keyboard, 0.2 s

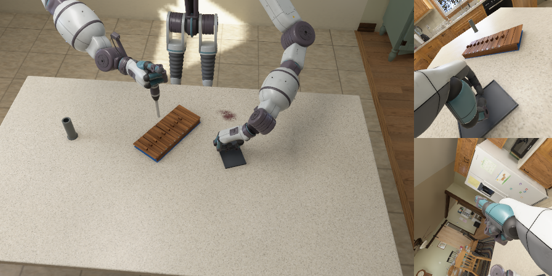R -102 868 1000, 99 -3 13, 13 4 -99, 0, tips 85 117 98, 32 44 79, 7 42 72. L 99 1360 1046, -6 100 3, 100 6 4, 1, tips 24 -43 133, 27 -73 135, 9 -54 93. Base. Camera 1376, 1 77 63, 100 -1 0

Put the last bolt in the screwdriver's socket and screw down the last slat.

L> d1 r1 i1 q8
